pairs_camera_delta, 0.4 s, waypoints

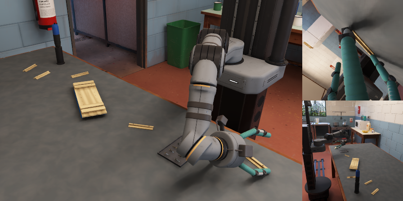R 340 164 888, 78 16 60, -38 89 26, 110. Base. Camera 612, 1 -87 -49

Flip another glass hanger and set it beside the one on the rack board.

position x=+3 y=-5 z=-2 rotation rx=-1.6 ry=-1.5 rz=+2.5 grip=-2
